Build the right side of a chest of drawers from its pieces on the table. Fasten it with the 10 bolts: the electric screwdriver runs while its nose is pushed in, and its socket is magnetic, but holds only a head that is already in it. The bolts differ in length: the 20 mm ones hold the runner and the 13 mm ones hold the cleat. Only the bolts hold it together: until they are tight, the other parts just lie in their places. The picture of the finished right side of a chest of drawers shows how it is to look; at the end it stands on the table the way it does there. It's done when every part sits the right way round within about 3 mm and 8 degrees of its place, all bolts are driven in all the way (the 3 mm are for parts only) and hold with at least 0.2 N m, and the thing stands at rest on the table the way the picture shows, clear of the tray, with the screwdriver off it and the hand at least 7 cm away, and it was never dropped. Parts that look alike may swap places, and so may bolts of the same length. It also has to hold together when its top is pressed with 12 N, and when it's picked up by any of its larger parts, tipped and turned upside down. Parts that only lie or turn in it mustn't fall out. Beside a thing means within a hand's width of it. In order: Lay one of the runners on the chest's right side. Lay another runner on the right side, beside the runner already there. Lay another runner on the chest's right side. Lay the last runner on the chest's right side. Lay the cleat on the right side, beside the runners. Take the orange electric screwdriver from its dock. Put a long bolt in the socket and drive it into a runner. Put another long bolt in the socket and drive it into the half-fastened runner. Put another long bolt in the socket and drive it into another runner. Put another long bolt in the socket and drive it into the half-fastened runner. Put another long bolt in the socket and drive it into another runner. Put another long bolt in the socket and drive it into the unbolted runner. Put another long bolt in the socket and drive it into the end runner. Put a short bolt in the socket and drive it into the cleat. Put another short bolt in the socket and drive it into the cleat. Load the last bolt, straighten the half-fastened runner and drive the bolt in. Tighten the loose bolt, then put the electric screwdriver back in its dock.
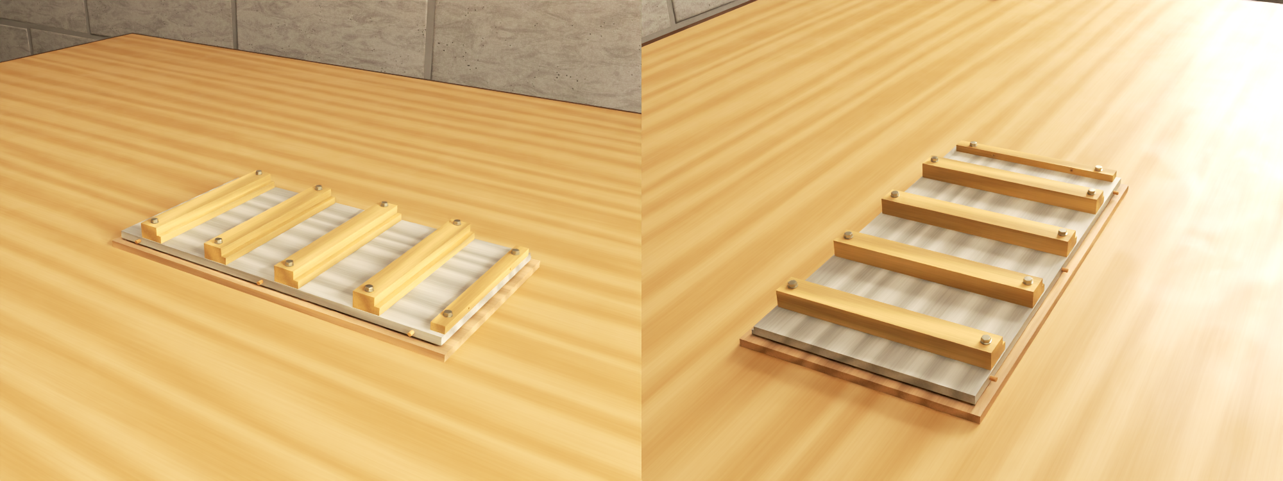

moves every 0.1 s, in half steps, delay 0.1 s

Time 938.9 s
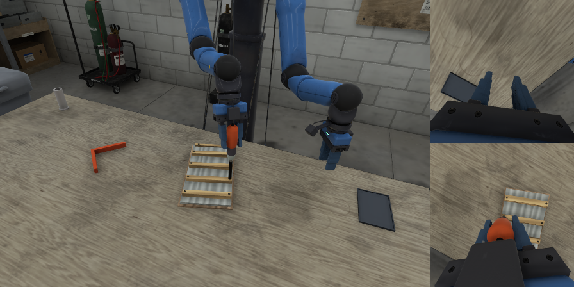C536 R509625421508593464403498474039e483580519 L586641420501600500492500600040e571599497

hold
hold
hold
hold
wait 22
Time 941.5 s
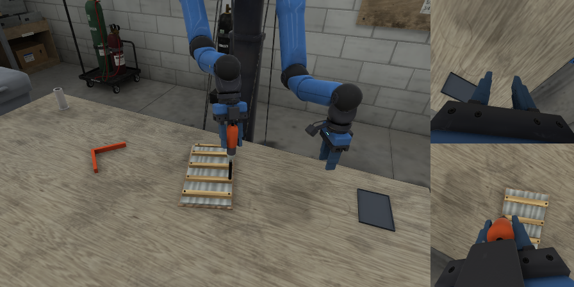C536 R509625421508593464403498474039e483580519 L586641420501600500492500600040e571599497

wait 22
R497504502
R494502502500500497500
R491502505498500494500
R486502508494500489500
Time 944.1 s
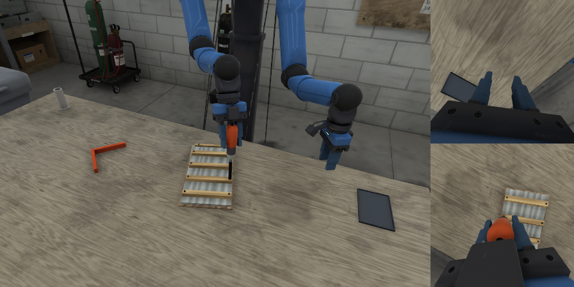C536 R509625421509593464403499474039e483581520 L586641420501600500492500600040e571599497

R479504512492500483500
R473504514490500477500
R468506515490500475500
R470508516489500473500
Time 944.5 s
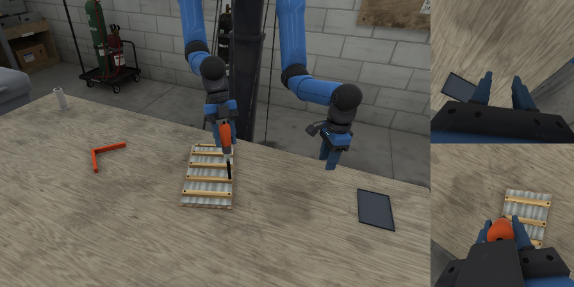C536 R504625423521588458404510473039e477588526 L586641420501600500492500600040e571599497

R471510515487500474500
R473510514490500477500
R476508511491502479500
R482502509493502485500
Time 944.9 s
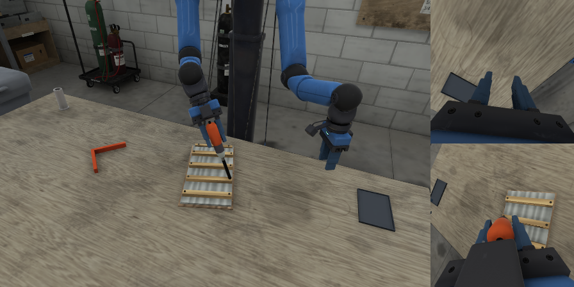C536 R497627426538578450408527471039e469595535 L586641420501600500492500600040e571599497

R487494505495500491500
R491486505498500494500
R495480504
R497478502
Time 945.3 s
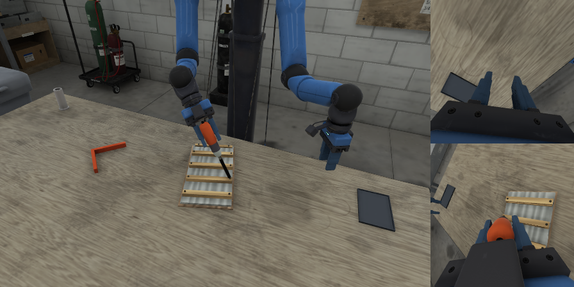C536 R494627428544572447410534471039e466598539 L586641420501600500492500600040e571599497

R497480502
R497486502
R498494501
hold
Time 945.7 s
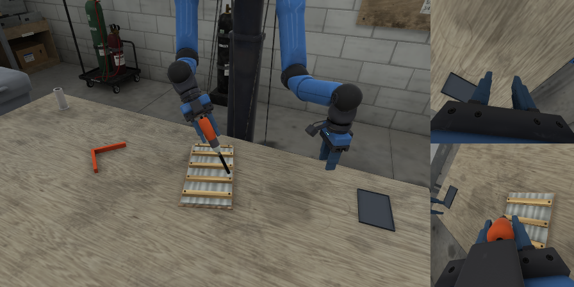C536 R494623428544572447410534471039e466597538 L586641420501600500492500600040e571599497

hold
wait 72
R497498502
R489496509502502499500
R475494517504504499500
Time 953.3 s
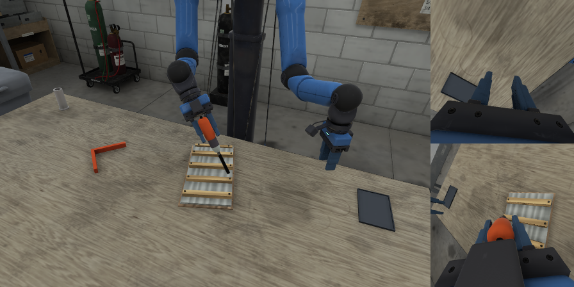C536 R493623429544572447410534471039e466597538 L586641420501600500492500600040e571599497

R457492529507508499500
R441492541510512500500
R428492551511514501500
R420490557514516502500
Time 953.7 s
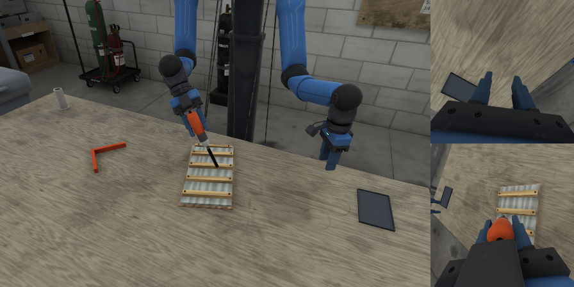C536 R482622436541575448409536480039e463600542 L586641420501600500492500600040e571599497

R416490558514518502500
R416492558514520502500
R416492558516520500500
R414490559514518502500
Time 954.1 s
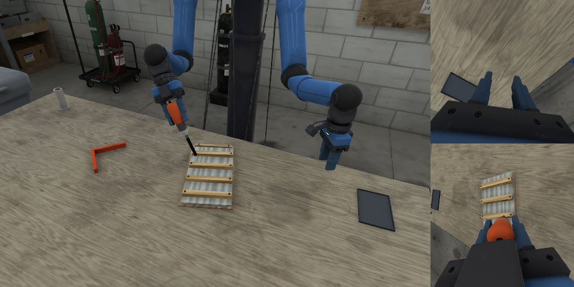C536 R464620449533581452407536497039e459603550 L586641420501600500492500600040e571599497

R413492561514518502500
R412492559514520502500
R412492556512520503500
R414492555512520503500
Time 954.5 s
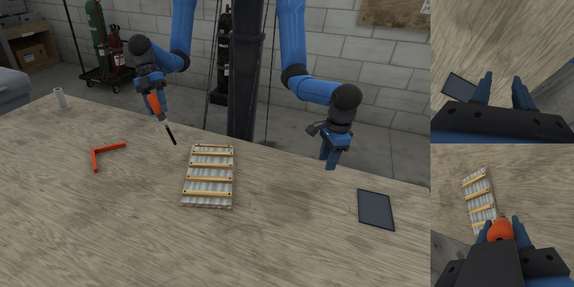C536 R445618462525586456407534514039e455604554 L586641420501600500492500600040e571599497

R412488556512520503500
R412486556510520503500
R411486552508522504500
R409484549507522505500
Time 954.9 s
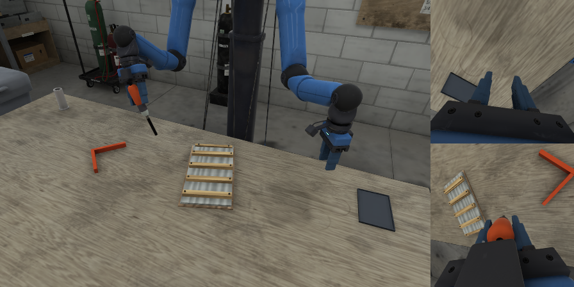C536 R425616474517590460410531531039e450604557 L586641420501600500492500600040e571599497

R407482547503522508500
R407482547502524509500
R409482546502524509500
R409484546503522508500
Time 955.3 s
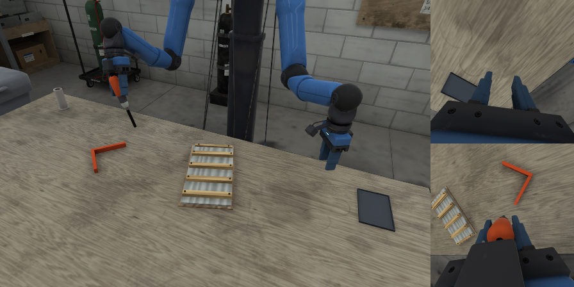C536 R405612485505591460416526547039e445604559 L586641420501600500492500600040e571599497

R407488547503522508500
R407488550503522508500
R409486553505522509500
R411484555505522509500
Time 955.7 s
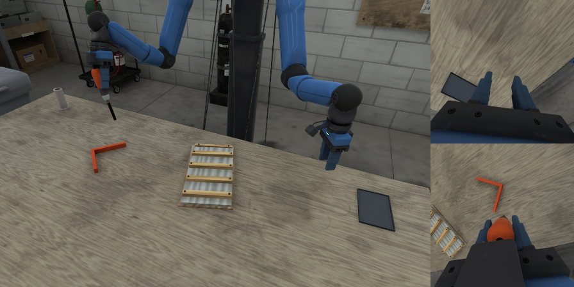C536 R385610495494592462423520561039e439602560 L586641420501600500492500600040e571599497

R412488556506522508500
R413490558505522506500
R417490563507520505500
R417488565508520504500
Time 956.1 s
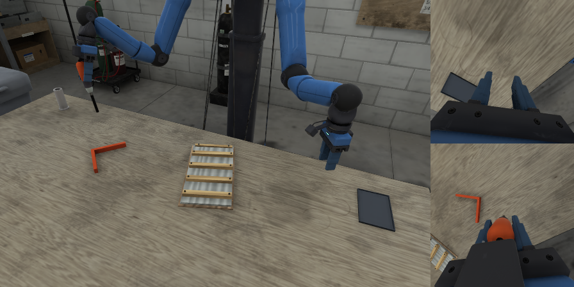C536 R365608508484593468434514574039e431600562 L586641420501600500492500600040e571599497

R418488567508522504500
R421486567508522504500
R426488571507522502500
R426490574507522502500
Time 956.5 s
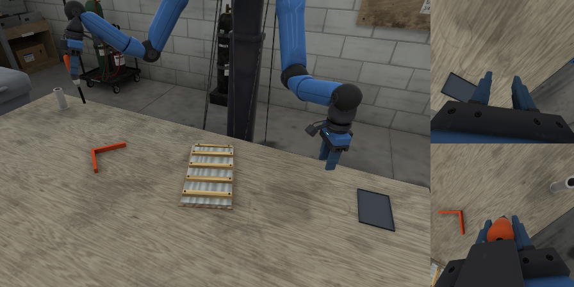C536 R347605523477595477447507584039e422596564 L586641420501600500492500600040e571599497

R426488574508522501500
R424484572508522501500
R422486566505522503500
R421488562504522505500
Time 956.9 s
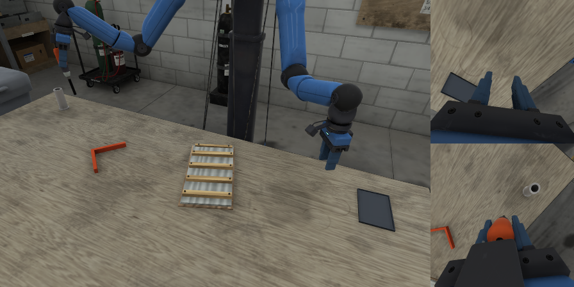C536 R330603539474596487462502592039e412591567 L586641420501600500492500600040e571599497

R420490560503522508500
R420490557502522509500
R425488551502520509500
R437486539502516509500
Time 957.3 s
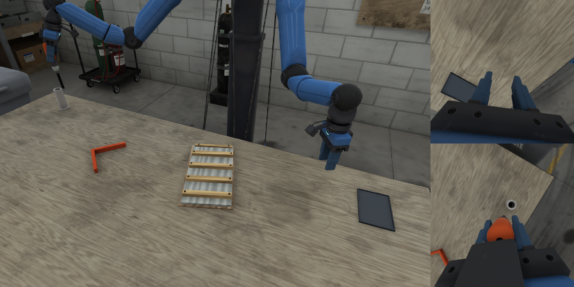C536 R313602553468594494478499597039e403583571 L586641420501600500492500600040e571599497

R457488526501510507500
R475492517501506504500
R491494507
hold
